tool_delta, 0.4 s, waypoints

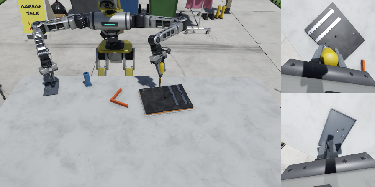R -621 920 1184, 0 100 1, -68 1 -73, 10. L 141 806 1133, 26 93 -26, -71 0 -70, 37. Base. Camera 978, 0 66 75, 100 0 0

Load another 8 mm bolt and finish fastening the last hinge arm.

R500496500500500573500 L499500501500500500490 B500500500
